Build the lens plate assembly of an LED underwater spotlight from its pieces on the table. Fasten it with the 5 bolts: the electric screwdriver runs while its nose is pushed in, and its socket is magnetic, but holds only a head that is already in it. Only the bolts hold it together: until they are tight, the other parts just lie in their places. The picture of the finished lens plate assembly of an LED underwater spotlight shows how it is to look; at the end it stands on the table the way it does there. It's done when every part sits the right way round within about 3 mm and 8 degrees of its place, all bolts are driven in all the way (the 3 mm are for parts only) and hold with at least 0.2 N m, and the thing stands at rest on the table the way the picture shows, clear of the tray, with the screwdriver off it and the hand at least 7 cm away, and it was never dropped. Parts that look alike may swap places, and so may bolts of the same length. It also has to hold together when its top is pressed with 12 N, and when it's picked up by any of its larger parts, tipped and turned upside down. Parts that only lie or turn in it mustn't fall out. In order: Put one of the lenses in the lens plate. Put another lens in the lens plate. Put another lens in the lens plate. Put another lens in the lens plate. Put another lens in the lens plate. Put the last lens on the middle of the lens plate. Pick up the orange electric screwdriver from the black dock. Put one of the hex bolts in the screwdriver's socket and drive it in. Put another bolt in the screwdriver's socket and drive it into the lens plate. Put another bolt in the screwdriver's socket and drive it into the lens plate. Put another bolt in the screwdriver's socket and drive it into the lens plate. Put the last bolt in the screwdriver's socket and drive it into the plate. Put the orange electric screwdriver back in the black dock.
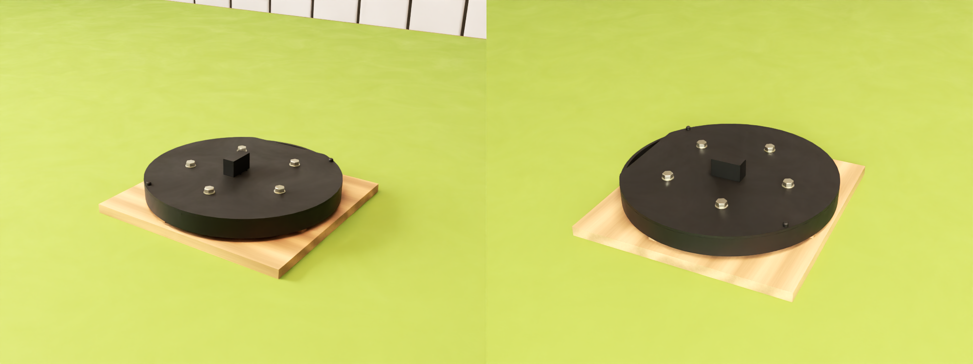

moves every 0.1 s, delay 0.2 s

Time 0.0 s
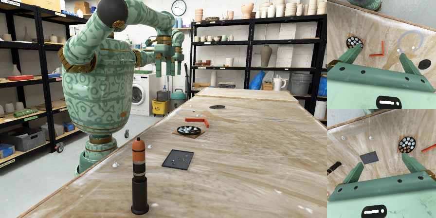C513 R500517487499600500536501593110e460463426 L518523578500600500535500594110e503493645

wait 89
B499503499
B497511495
B495521491
R500499503 L500500503 B492531487
B491538484
B490541483
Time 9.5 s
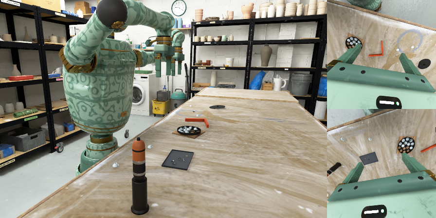C513 R500517490499600500537500593110e459463430 L519523581500600500536500593110e505493648

B490540483
B491537484
B493529488
B494521491
B497511495
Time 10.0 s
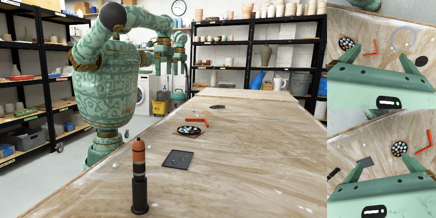C513 R500517506499600499542501591110e456463448 L525523596500600500542500591110e515493663

B501510496
B506521492
B510535486
B513546481
B514550480
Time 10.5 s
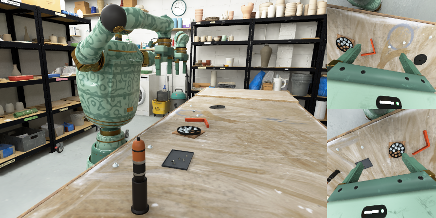C513 R501517511500600500545500589110e456463456 L528522600500600501544499590110e521493669

B514548480
B512540483
B507527489
hold
hold
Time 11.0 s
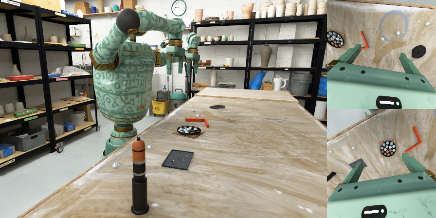C513 R515517525499600499551501586110e465463472 L549523612500600500550500586110e545493680

hold
hold
hold
hold
hold
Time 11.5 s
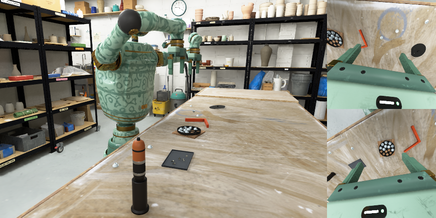C513 R516517526499600500552501586110e467463474 L550523613500600500551500586110e547493681

hold
hold
hold
hold
hold
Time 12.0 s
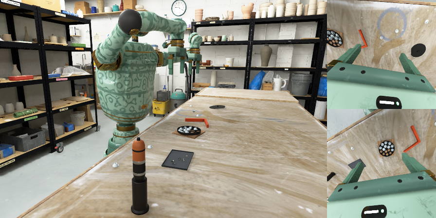C513 R516517526499600500552501586110e467463474 L550523613500600500551500586110e547493681

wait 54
R499500499501501500500 L500499500500499500500
R498500497503503499500 L500499499499497501500
R495502494507507499500 L501502497498494503500
R491508489511511499500 L502507495496488506500
R488516483514515499460 L505516493495483510460
R486524478517518500460 L507527491494479513460
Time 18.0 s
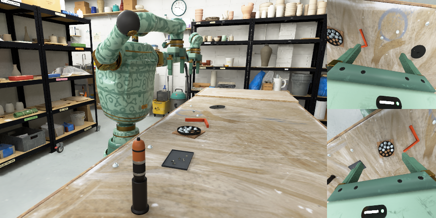C513 R515518525500600505556496583110e464466470 L551523613498600499547502588110e547493681

R484530475517517501460 L508535490494477514460
R483534474515515503462 L508542491495478514460
R483535474513514504500 L508545494496480514466
R483537473512513505500 L507546496497481515500
R483536472511512505500 L506545498498483516500
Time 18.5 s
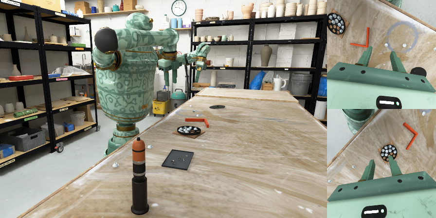C513 R508531514505595532577476559032e445485455 L555538608478596485510517598037e545500684

R482536470511512506500 L504547501499483518500
R482535470510511507500 L503547503501483519500
R483535471509511507500 L502546504502484521500
R483536470509511508500 L502544505502485520500
R483536470510511510500 L501538505502488517500
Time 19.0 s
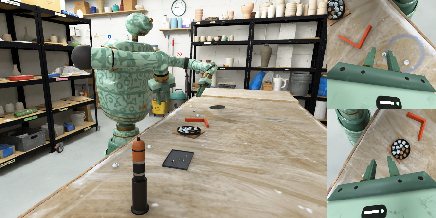C513 R499550499505586550590475534032e426499451 L558563607455585473472515595032e545507684

R483535470510511511500 L501530504502491513500
R484535471509512512500 L501520502502495508500
R486534474508512512500 L500511502501498504500
R488533479507510511500e507509501 L499504501
R491527484505507508500
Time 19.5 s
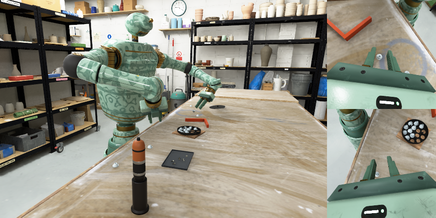C513 R490570483503577564599488511032e419506451 L559581609438571466452500588032e547516679

R495518491503504505500
R497511496
hold
hold
hold
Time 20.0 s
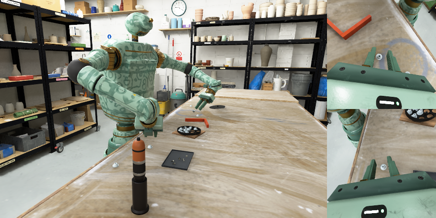C513 R486582475501570571600501499032e422510452 L559582609438570466452500587032e547516678

hold
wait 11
L500501500
L499505500
L499511499
L499518499
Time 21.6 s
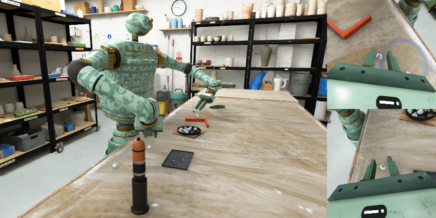C513 R486582475501571571600500499032e422510452 L559583609438570466451500587032e547516678

L498521499
L498519500
R499500500 L500515500
L500509500
L500504500
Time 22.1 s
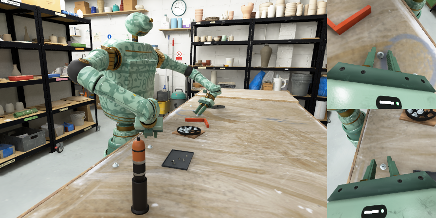C513 R486582475501571571600500499032e422510452 L558592609438570466452500587032e548520676

hold
hold
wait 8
L500501501500500499495
hold
L500501500500499499495
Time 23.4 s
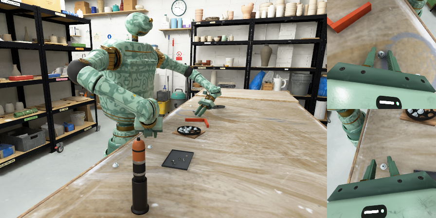C513 R485582475501571571600500499032e422510452 L558594609438570466452500587032e548522675

hold
L501501499500500500495
hold
L500501499500500499495
hold
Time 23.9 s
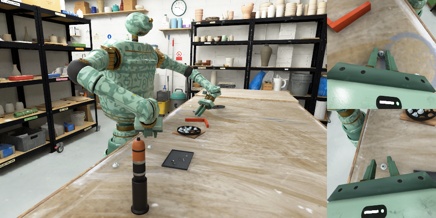C513 R485582475501571571600500499032e422510452 L558594609438570466451499587022e548521675

hold
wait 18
L500500499
L500498498
L499494498498503498500
R500499500 L498490498495509495500
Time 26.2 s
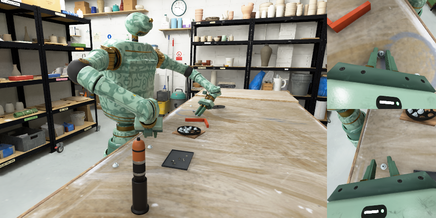C513 R485582475501571571600500499032e422510452 L558594609438571466452500588022e548521675

L497490497492516492500
L496492495488523489500
L495494494486528486500
L494496492484531484500
L494498491484533484500
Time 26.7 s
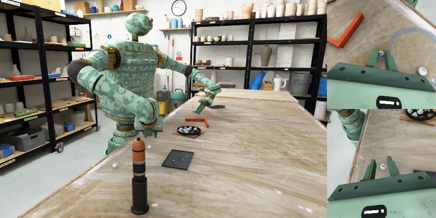C513 R486582475501571571600500499032e422510452 L557589607440575472478518596022e548520675

L495498490484533485500
L495498487485533486500
L494498485485533486500e505502492
L494497483485534486500
L495496482486534486500
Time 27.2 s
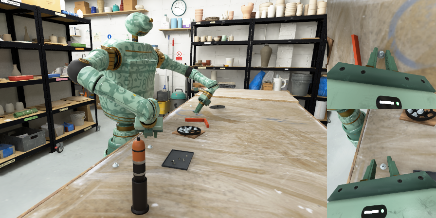C513 R486582475501571571600500499032e422510452 L554588601449584483543543580022e549522673

L494497480486535486500
L494497478486535487500
L495497477487534487500
L495497475487535487500
L495497474488535487500
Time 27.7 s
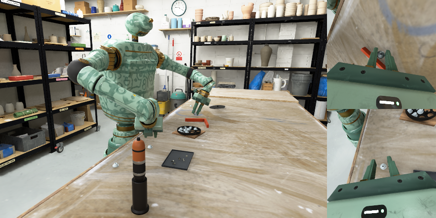C513 R486582475501571571600500499032e422511452 L550587591462592489589540523022e551525667

L496497472489536486500
L496497471489536486500
L496497470489536486500
L495497469489535486500
L496497468490535485500
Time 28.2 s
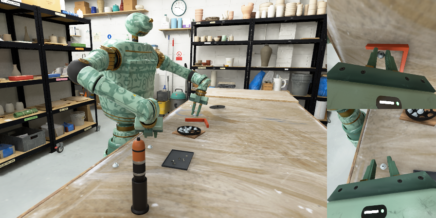C513 R486582475501571571600500499032e422511452 L548586577478597488588515456022e554530656

L496498468491535484500
L497498468491535484500
L497498468492535484500
L497497468492535483500
L496498468492535482500
